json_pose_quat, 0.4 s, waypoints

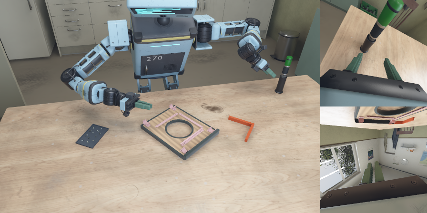R 555 -153 175, 58 82 3, -80 57 -19, 8. L 335 582 138, 21 73 -65, 96 -5 26, 62. Base. Camera 1480 -264 876, -79 14 -60, 18 98 -1
{"right": {"position": [0.555, -0.153, 0.175], "rotation": [0.665, -0.377, 0.586, 0.267], "gripper": 0.008}, "left": {"position": [0.335, 0.582, 0.138], "rotation": [0.189, -0.620, -0.663, -0.374], "gripper": 0.062}, "base": [0.000, 0.000, 0.000]}

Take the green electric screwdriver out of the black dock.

{"right": {"position": [0.597, -0.237, 0.161], "rotation": [0.627, -0.137, 0.736, 0.216], "gripper": 0.009}, "left": {"position": [0.315, 0.606, 0.141], "rotation": [0.273, -0.704, -0.540, -0.372]}}
